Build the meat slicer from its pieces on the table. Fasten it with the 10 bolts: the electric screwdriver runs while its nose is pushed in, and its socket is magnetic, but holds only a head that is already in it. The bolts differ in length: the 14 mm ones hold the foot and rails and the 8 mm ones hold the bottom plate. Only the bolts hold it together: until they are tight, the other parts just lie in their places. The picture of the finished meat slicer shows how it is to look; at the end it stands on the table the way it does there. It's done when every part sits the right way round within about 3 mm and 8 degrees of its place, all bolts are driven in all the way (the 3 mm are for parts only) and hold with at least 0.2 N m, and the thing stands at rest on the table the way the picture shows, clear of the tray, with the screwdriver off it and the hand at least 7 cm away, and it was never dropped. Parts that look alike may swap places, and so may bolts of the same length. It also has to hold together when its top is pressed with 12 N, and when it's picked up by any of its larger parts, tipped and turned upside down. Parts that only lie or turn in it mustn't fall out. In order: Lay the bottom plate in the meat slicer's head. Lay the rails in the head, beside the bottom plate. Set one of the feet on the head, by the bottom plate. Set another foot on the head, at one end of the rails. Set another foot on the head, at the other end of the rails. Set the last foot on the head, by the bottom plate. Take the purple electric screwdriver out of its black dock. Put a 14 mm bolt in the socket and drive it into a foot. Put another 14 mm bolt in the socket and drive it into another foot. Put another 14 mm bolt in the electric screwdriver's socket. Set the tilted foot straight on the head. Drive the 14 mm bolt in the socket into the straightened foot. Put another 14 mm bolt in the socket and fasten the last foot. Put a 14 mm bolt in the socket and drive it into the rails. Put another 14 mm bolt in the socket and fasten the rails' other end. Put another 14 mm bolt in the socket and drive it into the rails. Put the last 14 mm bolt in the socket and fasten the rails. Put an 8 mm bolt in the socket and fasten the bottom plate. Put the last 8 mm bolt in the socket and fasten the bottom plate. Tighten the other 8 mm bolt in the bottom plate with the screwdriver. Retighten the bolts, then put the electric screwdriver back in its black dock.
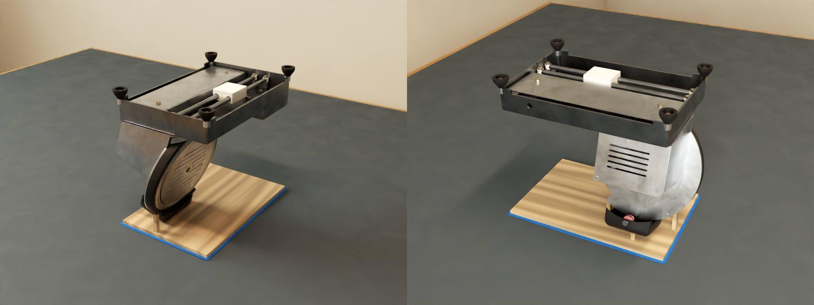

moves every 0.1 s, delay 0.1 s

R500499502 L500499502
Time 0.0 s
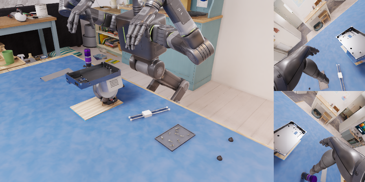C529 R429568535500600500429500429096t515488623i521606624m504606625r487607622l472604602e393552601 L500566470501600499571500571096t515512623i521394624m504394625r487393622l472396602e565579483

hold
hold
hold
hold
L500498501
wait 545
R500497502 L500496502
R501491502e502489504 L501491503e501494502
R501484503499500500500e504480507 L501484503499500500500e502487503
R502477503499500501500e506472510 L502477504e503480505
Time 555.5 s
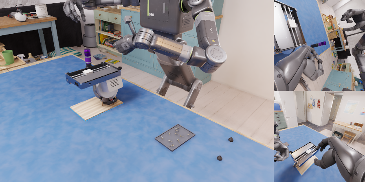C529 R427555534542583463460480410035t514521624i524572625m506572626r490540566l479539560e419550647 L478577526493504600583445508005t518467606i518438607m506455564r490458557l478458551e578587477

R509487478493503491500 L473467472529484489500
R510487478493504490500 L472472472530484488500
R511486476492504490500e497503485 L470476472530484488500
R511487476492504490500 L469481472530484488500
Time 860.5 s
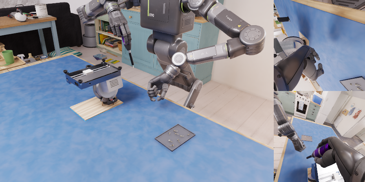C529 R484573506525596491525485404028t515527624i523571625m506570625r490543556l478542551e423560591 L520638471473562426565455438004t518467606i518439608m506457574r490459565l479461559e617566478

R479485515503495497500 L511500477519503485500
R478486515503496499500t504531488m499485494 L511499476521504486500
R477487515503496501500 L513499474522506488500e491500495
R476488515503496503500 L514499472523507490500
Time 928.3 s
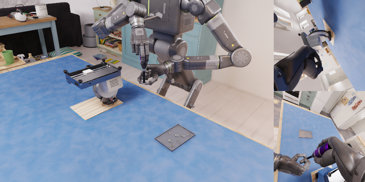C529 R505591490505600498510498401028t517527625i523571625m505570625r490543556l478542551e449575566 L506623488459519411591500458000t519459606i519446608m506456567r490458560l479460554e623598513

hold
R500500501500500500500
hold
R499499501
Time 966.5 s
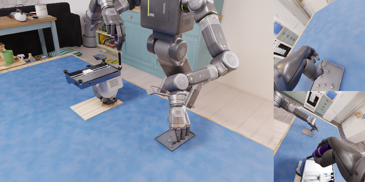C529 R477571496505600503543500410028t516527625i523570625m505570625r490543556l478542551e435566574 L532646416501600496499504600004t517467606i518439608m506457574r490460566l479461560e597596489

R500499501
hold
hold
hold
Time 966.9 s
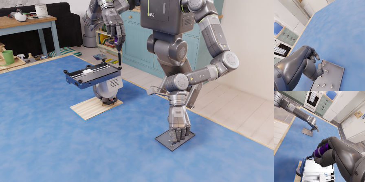C529 R477571496505600503543500410028t516527625i523570625m505570625r490543556l478542551e436566574 L532647416501600496499504600004t517467606i518439608m506457574r490460566l479461560e597596489

R500499502
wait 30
R500498502
R501497502
R501495502
hold
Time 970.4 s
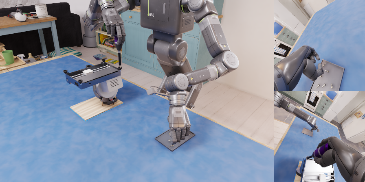C529 R477571496505600503543500410028t516527624i523570625m505570625r490543556l478542551e435566574 L532647416501600496499504600004t517467606i518439608m506457574r490460566l479461560e597596489

R501497502i499484496
hold
R500499501
R499499501
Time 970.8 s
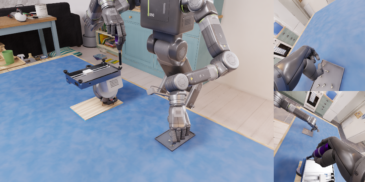C529 R477571496505600503543500410028t516527624i524570625m506570625r490543556l478542551e436566574 L532646416501600496499504600004t517467606i518439608m506457574r490460566l479461560e597596489

hold
R500499502
hold
hold
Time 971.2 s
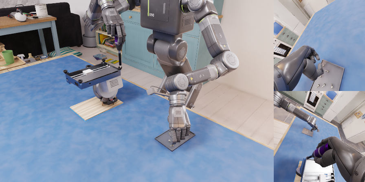C529 R477571496505600502543500410028t516527624i524570625m506570625r490543556l478542551e436566574 L532647416501600496499504600004t517467606i518439608m506457574r490460566l479461560e597596489

hold
hold
R500499501
hold
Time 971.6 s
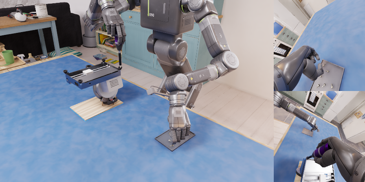C529 R477571496505600503543500410028t516527624i524570625m506570625r490543556l478542551e436566574 L532647416501600496499504600004t517467606i518439608m506457574r490460566l479461560e597596489

hold
Ri497484495
R500499502t503532487
hold
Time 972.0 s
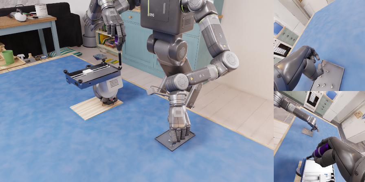C529 R477571496505600503543500410028t516527624i524570625m506570625r490543556l478542551e436566574 L532646416501600496499504600004t517467606i518439608m506457574r490460566l479461560e597596489

Re503505499
hold
hold
hold
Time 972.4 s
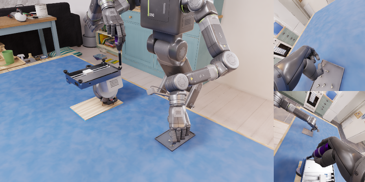C529 R477571496505600502543500410028t517527624i523570625m506570625r490543556l478542551e436567574 L532647416501600496499504600004t517467606i518439608m506457574r490460566l479461560e597596489

hold
hold
hold
hold
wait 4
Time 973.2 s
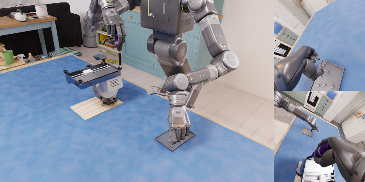C529 R477571496505600502543500410028t517527624i523570625m506570625r490543556l478542551e436567574 L532646416501600496499504600004t517467606i518439608m506457574r490460566l479461560e597596489

hold
hold
hold
hold
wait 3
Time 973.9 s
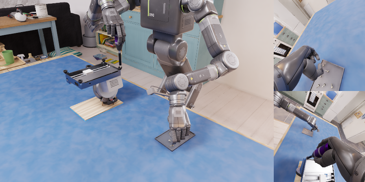C529 R477571496505600502543500410028t517527624i523571625m506570625r490543556l478542551e436567574 L532646416501600496499504600004t517467606i518439608m506457574r490460566l479461560e597596489

hold
hold
hold
hold
R500497502
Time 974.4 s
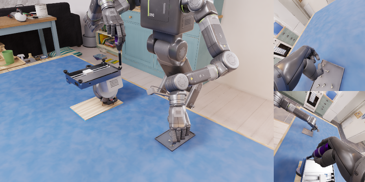C529 R477571496505600502543500410028t517527624i523571625m506570625r490543556l478542551e436567574 L532646416501600496499504600004t517467606i518439608m506457574r490460566l479461560e597596489

R500495502
hold
R500497502
hold
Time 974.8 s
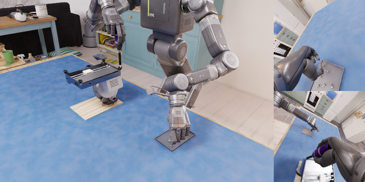C529 R477571496505600503543500410028t517527624i523571625m505570625r490543556l478542551e436567574 L532647416501600496499504600004t517467606i518439608m506457574r490460566l479461560e597596489

R500499502
hold
R500499502
hold
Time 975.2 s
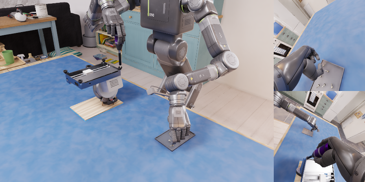C529 R477571496505600503543500410028t517527624i523571625m505570625r490543556l478542551e436567574 L532646416501600496499504600004t517467606i518439608m506457574r490460566l479461560e597596489

R500499502
hold
hold
R500499501t502532487
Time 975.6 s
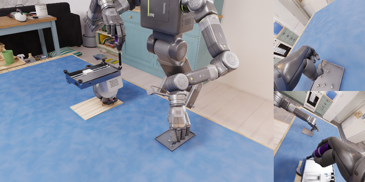C529 R477571496505600502543500410028t517527624i523571625m505570625r490543556l478542551e436567574 L532646416501600496499504600004t517467606i518439608m506457574r490460566l479461560e597596489

hold
hold
hold
hold
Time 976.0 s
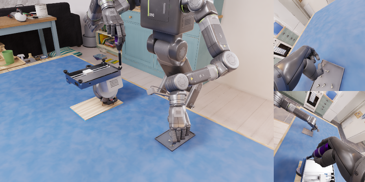C529 R477571496505600503543500410028t517527624i523571625m505570625r490543556l478542551e436567574 L532647416501600496499504600004t517467606i518439608m506457574r490460566l479461560e597596489

hold
hold
hold
hold
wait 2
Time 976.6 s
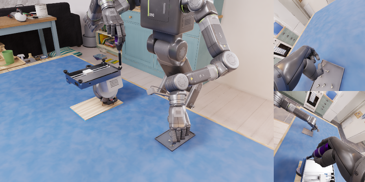C529 R477571496505600503543500410028t517527624i523571625m505570625r490543556l478542551e436567574 L532646416501600496499504600004t517467606i518439608m506457574r490460566l479461560e597596489

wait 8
Rt501532487
hold
hold
hold
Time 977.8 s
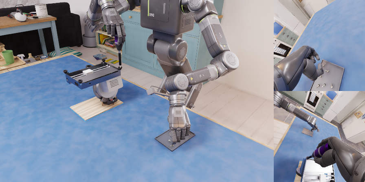C529 R477571496505600503543500410028t516527624i523571625m505570625r490543556l478542551e436567574 L532646416501600496499504600004t517467606i518439608m506457574r490460566l479461560e597596489

Rm500484493
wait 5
R500498502
R501496503
R501495503
hold
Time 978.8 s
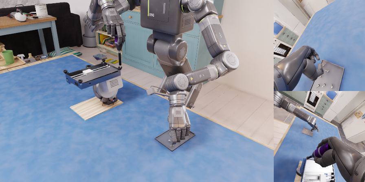C529 R477571496505600503543500410028t516527624i523570625m505570625r490543556l478542551e436567574 L532647416501600496499504600004t517467606i518439608m506457574r490460566l479461560e597596489

R500498502
hold
R500500502
R500500501
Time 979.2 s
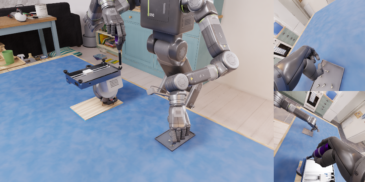C529 R477571497505600503543500410028t516527624i523570625m505570625r490543556l478542551e436567574 L532646416501600496499504600004t517467606i518439608m506457574r490460566l479461560e597596489

hold
hold
R500499502t502532488
hold
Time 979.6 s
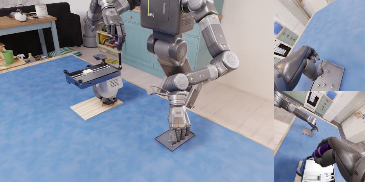C529 R477571496505600503543500410028t516527624i523570625m505570625r490543556l478542551e436567574 L532646416501600496499504600004t517467606i518439608m506457574r490460566l479461560e597596489

hold
hold
hold
hold
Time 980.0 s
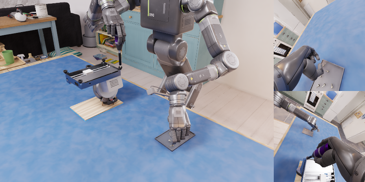C529 R477571496505600503543500410028t516527625i523570625m505570625r490543556l478542551e436567574 L532646416501600496499504600004t517467606i518439608m506457574r490460566l479461560e597596489

hold
hold
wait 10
Rt503532488
hold
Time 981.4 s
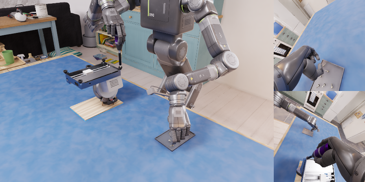C529 R477571497505600503543500410028t516527625i523570625m505570625r490543556l478542551e436567574 L532647416501600496499504600004t517467606i518439608m506457574r490460566l479461560e597596489

hold
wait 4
Rt503532487
hold
hold
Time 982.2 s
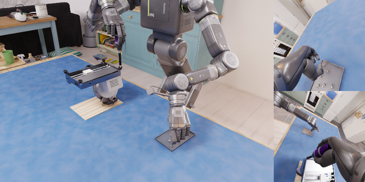C529 R477571497505600503543500410028t516527625i523570625m505570625r490543556l478542551e436567574 L532646416501600496499504600004t517467606i518439608m506457574r490460566l479461560e597596489

hold
hold
hold
R500498502
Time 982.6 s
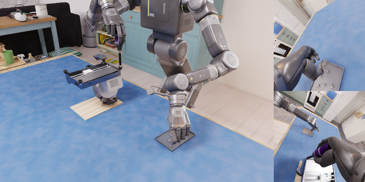C529 R477571497505600503543500410028t517527624i523570625m505570625r490543556l478542551e436567574 L532646416501600496499504600004t517467606i518439608m506457574r490460566l479461560e597596489

R501496502t502532487
R501495503
R501496502
R501498502
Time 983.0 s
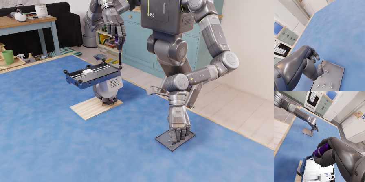C529 R477571497505600503543500410028t517527624i523570625m505570625r490543556l478542551e436567574 L532647416501600496499504600004t517467606i518439608m506457574r490460566l479461560e597596489

hold
R500499502
R500499502m500484494
R500500502
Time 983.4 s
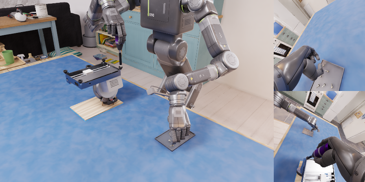C529 R477571497505600503543500410028t517527624i523570625m505570625r490543556l478542551e436567574 L532646416501600496499504600004t517467606i518439608m506457574r490460566l479461560e597596489

hold
hold
hold
hold
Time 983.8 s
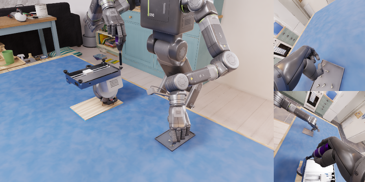C529 R477572497505600503543500410028t517527624i523570625m505570625r490543556l478542551e436568574 L532646416501600496499504600004t517467606i518439608m506457574r490460566l479461560e597596489

R500499501
hold
hold
hold
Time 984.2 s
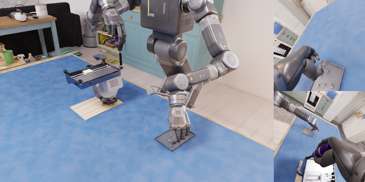C529 R477572497505600503543500410028t517527624i523571625m505570625r490543556l478542551e436568574 L532647416501600496499504600004t517467606i518439608m506457574r490460566l479461560e597596489

Rm501484494
hold
hold
hold
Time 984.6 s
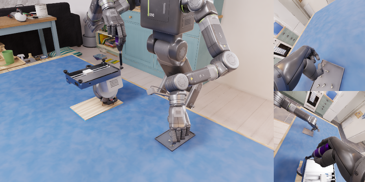C529 R477572497505600503543500410028t517527624i523571625m506570625r490543556l478542551e436568574 L532646416501600496499504600004t517467606i518439608m506457574r490460566l479461560e597596489

hold
hold
hold
hold
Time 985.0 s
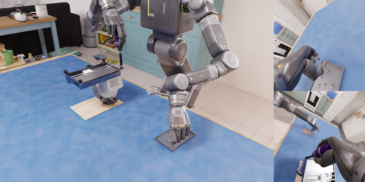C529 R477572497505600503543500410028t517527624i523570625m506570625r490543556l478542551e436568574 L532647416501600496499504600004t517467606i518439608m506457574r490460566l479461560e597596489

hold
R500499502
hold
R499500501
